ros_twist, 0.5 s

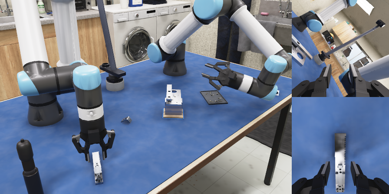R 486 -424 46, -1 0 -100, 46 89 0, 42. L 463 197 173, -84 -49 26, -6 54 84, 37. Camera 1120 -760 592, -68 59 -44, 66 75 -1

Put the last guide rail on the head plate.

right_twist: {linear: {x: 0.000, y: 0.000, z: -0.035}, angular: {x: 0.00, y: 0.00, z: 0.00}}
right_gripper: {position: 0.042}
left_twist: {linear: {x: 0.000, y: 0.000, z: 0.000}, angular: {x: 0.00, y: 0.00, z: 0.00}}
left_gripper: {position: 0.037}
